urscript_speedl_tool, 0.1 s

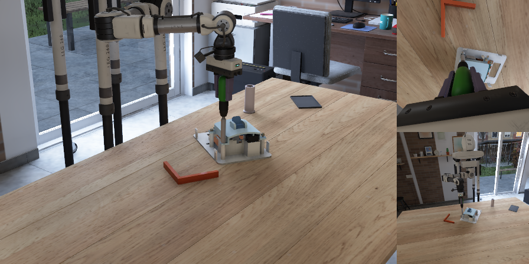R 78 556 1684, 1 100 0, -67 0 74, 34. Base. Camera 779, 0 37 93, 100 0 0

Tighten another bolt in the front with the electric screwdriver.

speedl(in_tool([-0.003, 0.000, 0.004, 0.00, 0.00, 0.00]), a=5)
rq_move(198)
set_base([0.000, 0.000, 0.00])
